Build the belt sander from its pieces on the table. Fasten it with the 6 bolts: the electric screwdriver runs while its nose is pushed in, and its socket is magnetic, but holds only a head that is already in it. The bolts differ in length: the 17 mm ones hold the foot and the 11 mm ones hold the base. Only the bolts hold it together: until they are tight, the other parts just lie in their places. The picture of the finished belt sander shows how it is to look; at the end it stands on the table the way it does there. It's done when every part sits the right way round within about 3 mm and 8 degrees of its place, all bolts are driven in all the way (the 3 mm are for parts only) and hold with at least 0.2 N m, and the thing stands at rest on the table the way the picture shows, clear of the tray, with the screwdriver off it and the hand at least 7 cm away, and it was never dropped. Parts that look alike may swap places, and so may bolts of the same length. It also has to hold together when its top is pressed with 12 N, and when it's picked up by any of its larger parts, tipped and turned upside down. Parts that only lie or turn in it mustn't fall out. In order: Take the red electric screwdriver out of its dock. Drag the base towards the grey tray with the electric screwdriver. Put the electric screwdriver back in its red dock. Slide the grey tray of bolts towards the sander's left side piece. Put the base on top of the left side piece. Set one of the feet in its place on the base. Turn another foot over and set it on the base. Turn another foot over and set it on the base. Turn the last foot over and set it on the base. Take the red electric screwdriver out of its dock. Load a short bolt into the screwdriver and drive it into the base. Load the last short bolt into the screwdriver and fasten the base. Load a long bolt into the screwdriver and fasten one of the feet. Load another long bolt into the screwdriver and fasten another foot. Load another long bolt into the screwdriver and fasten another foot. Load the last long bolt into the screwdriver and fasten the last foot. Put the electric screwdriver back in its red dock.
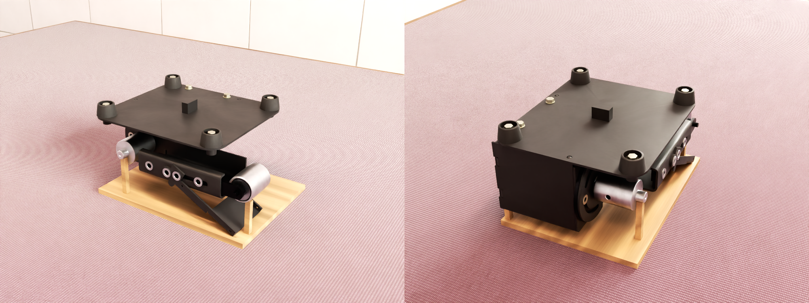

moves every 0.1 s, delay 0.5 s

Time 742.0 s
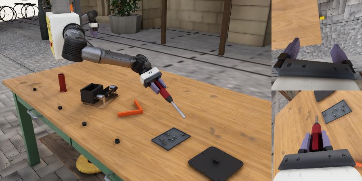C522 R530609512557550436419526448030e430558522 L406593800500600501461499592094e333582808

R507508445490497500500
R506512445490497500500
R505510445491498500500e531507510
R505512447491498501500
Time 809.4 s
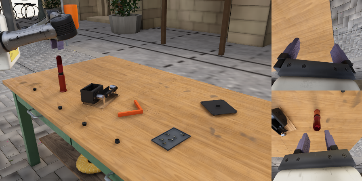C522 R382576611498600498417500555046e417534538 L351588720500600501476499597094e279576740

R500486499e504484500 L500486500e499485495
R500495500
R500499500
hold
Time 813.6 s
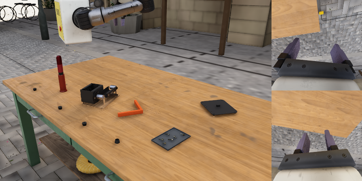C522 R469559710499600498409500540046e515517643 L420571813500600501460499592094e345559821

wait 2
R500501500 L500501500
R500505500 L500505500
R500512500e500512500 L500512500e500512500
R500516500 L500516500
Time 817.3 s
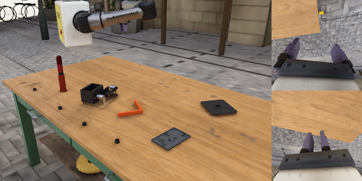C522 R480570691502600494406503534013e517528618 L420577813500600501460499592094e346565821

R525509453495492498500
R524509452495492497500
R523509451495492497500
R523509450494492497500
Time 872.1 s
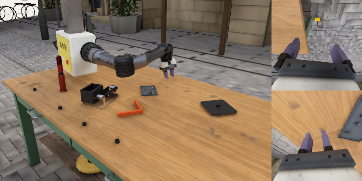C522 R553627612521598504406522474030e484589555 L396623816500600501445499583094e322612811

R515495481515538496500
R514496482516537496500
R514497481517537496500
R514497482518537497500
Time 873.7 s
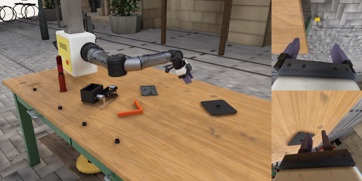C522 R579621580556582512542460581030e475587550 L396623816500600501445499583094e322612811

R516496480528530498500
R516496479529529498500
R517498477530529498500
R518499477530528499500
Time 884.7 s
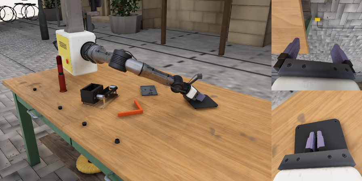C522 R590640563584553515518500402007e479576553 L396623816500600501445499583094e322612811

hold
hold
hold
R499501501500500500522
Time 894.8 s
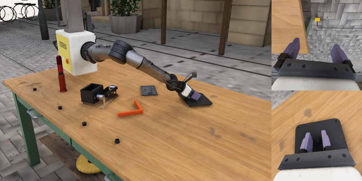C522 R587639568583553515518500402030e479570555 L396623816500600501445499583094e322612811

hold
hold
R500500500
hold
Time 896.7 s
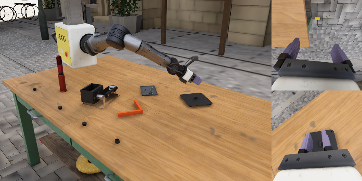C522 R587613567583553515517500402030e477547556 L396603816500600501445499583094e322590812

R500499500
hold
L500500500
hold
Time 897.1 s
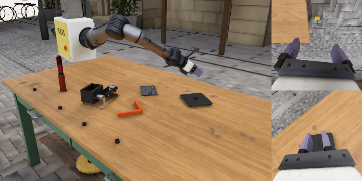C522 R587603567583553515518500402030e477537556 L396593816500600501445499583094e322581812

hold
hold
hold
hold
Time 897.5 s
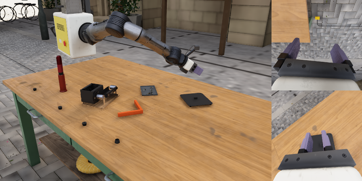C522 R587602567583553515518500402030e478537555 L396592815500600501445499583094e322580811

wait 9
R500500500499499500500
R500502500494496501500
R500505500488492502500
R500509500480486504500
R499511500474481506500e511493509
R498511500471478507500
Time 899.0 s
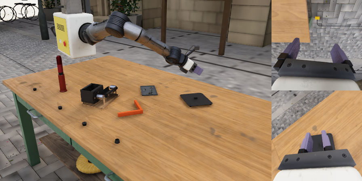C522 R587602567583553515518500402030e477537555 L396592816500600501445499583094e322580811

R498510499470477507500
R498510499471475507500
R498510499473473507500
R498509500474472507500
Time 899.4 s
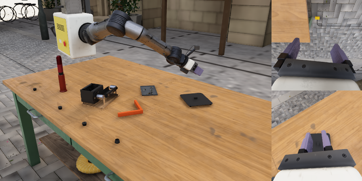C522 R587605568579559515533481407030e481534558 L396592816500600501445499583094e322580811

R498508500475472507500
R498508500476471508500
R498508500477470508500
R498507500479469508500
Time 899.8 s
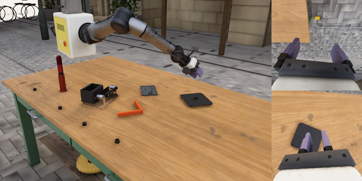C522 R586609568568572513563452439030e485534561 L396592816500600501445499583094e322580811

R498507500480468509500
R498507500482467509500
R498507500483466509500
R498508500484466509500
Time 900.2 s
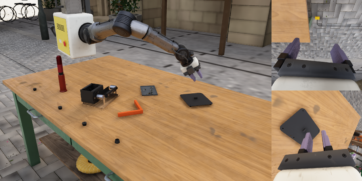C522 R585612568554583511584447489030e487539560 L396592816500600501445499583094e322580811

R498509500485465509500
R498508500488466509500
R497508499489467509500e505567504
R496509498490467510500e509562511
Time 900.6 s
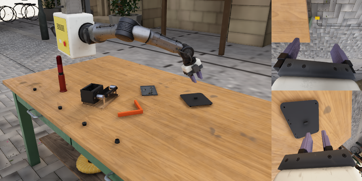C522 R584615568539591509582461542030e489547560 L396592816500600501445499583094e322580811

R498509501491464510500
R500507501493463510500
R500511501494464511500
R499507500496470509500
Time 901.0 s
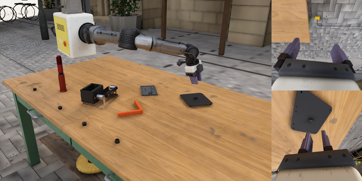C522 R583619568524597506554482582030e491566560 L396592816500600501445499583094e322580811

R499506501498478506500
R499504500499488503500
hold
hold
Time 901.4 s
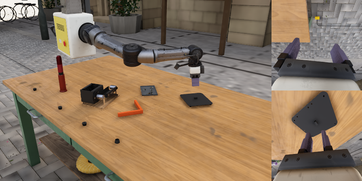C522 R582623568508600503508497600030e498580568 L396592816500600501445499583094e322580811

hold
hold
hold
hold
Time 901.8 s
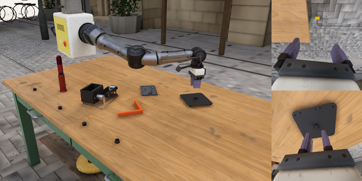C522 R582625568500600501482499598030e500581571 L396592816500600501445499583094e322580811

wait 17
R500501500
R500506500
R500512500
R500520500
R500525500
R500527500
R500524499
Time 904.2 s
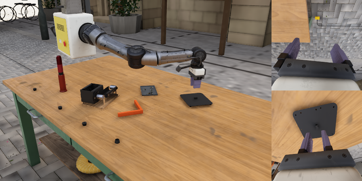C522 R582625568500600501482499598030e500582571 L396592816500600501445499583094e322580811

R501520499
R501515499
R501510500499500500500
R500507500
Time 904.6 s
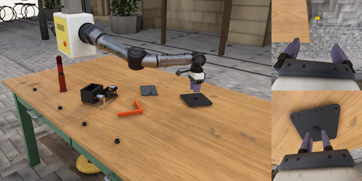C522 R582634568500600501482499598030e500586572 L396592816500600501445499583094e322580811

R500505500
R500504500
hold
R500501500
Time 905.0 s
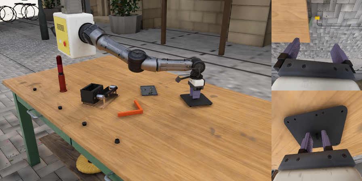C522 R582641567500600501482499598030e501589574 L396592816500600501445499583094e322580811

hold
hold
R500500500
hold
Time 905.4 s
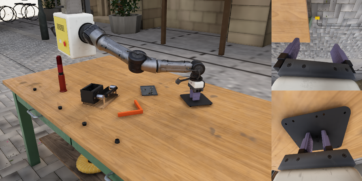C522 R582643567500600500482500598030e501589575 L396592816500600501445499583094e322580811

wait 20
R500500500500500500470
hold
hold
hold
hold
hold
hold
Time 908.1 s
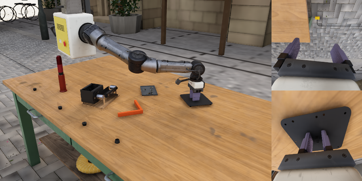C522 R582644567500600500482500598026e501589575 L396592816500600501445499583094e322580811

hold
hold
hold
hold
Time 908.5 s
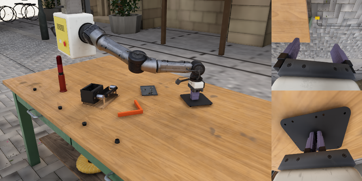C522 R582644567500600500482500598008e501589575 L396592816500600501445499583094e322580811

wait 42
R500498500
R500494500
R500487500
R500478500
R500472499
R500473499
R500479500
R501489501
hold
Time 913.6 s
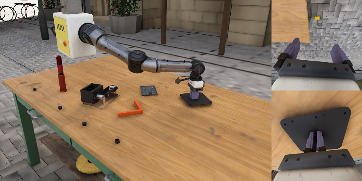C522 R581641568500600500482500598008e501587573 L396592816500600501445499583094e322580811

R500499500
hold
hold
hold
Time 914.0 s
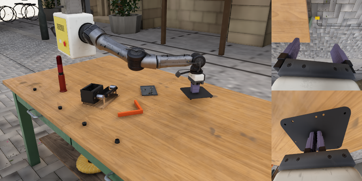C522 R581631568500600500482500598008e500584572 L396592816500600501445499583094e322580811

hold
R501495500e501494500 L500496500
R501488499 L500490500
R501480499e500480500 L501482500e500481500
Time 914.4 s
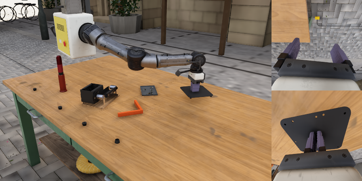C522 R581631568500600500482500598008e500584572 L396592816500600501445499583094e322580811

R500474500e500474500 L501476499e500474500
R501468500e500467501 L501470500e500468499
R500467500e500466502 L501468500e500468498
R500465500e500464503 L500466500e500466498
R500465500e500465504 L500467500e500466497
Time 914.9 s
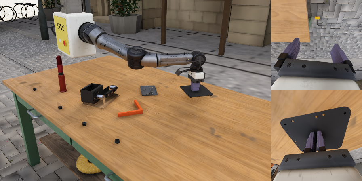C522 R581629568500600500482500598008e500582572 L396590816500600501445499583094e322578811

R500467500e500467505 L500469500e500469497
R500471499e499471506 L501473500e501473496
R500478500e499477506 L501479500e501479496
R500486500e499484506 L501487499e501487496
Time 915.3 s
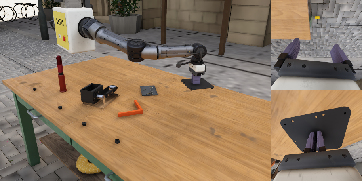C522 R581618568499600500482500598008e500571571 L396578816500600501445499583094e322566812

R500493500e499492506 L500494499
hold
hold
hold
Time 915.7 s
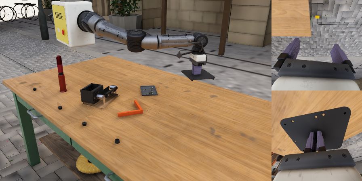C522 R582603567499600500482500598008e500556570 L396564816500600501445499583094e322551812

hold
hold
hold
B496499498
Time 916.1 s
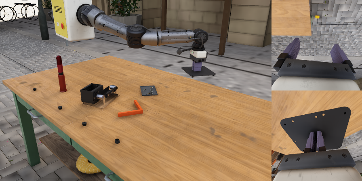C522 R581601568499600500482500598008e500554571 L396562816500600501445499583094e321550811

B487497493
B476496487
B466494481
B457491476
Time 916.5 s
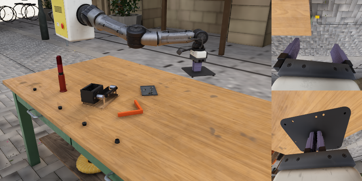C522 R581601568499600500482500598008e500554571 L396562816500600501445499583094e321550811

B449489472
B442487468
B437484465
B433481463
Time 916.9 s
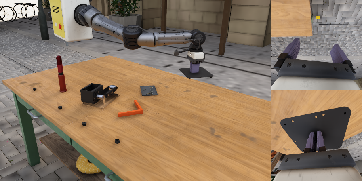C522 R572601556499600500485500599008e491554562 L395562810500600501448499585094e320549808

B431479462
B431478462
B433476462
B437475463
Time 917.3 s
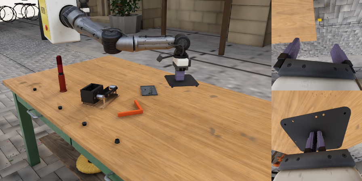C522 R544601524499600500494500600008e463554537 L390562792500600501455499589094e315549797

B442475466
B449476469
B456478473
B463481478
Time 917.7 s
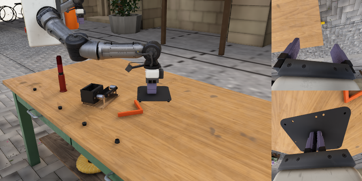C522 R506601485499600500505500600008e428554507 L382562769500600501465499594094e309549782

B472485483
B482490489
B491495494
hold
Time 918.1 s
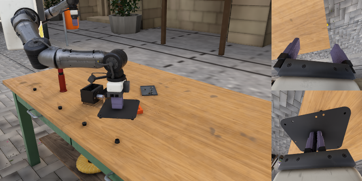C522 R474601454499600500514500599008e399554484 L377562748500600501474499597094e305549768

hold
hold
hold
hold
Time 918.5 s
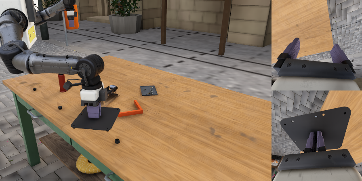C522 R461601443499600500518500598008e387554475 L374562740500600501478499597094e303549763

hold
hold
hold
hold
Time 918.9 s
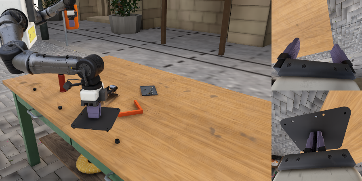C522 R462601443499600500517500598008e387554475 L375562740500600501478499597094e303549763

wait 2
R500500500 L500501500
R500505500 L500506500
R500512500e500514500 L500514499e500514500
R501520500e501524500 L500522499e501522501
R500527500e500531499 L500528500e501529501
R500529499e500531498 L500530500e501531501
